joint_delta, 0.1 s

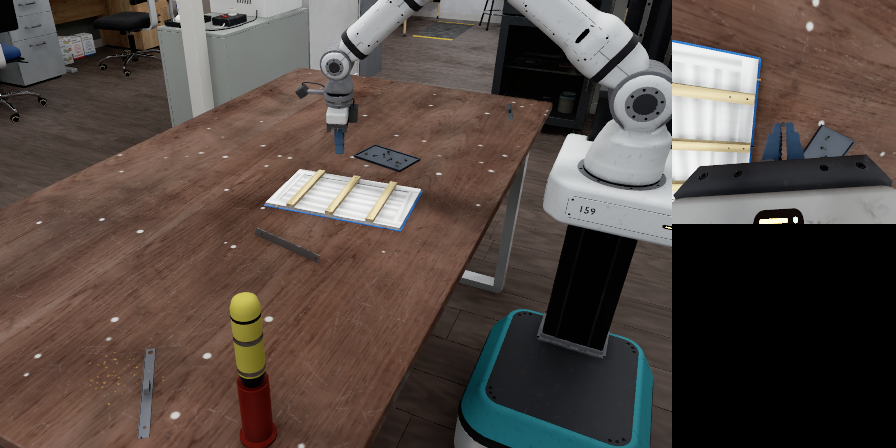R joints 83 48 85 -12 45 -6, 101 -624 62, -14 -5 -99, -92 -36 15, 6. Torso joints 463. Base. Camera 1252 -32 603, -76 -40 -51, -46 89 0

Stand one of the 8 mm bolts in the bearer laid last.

R489482555560369564499
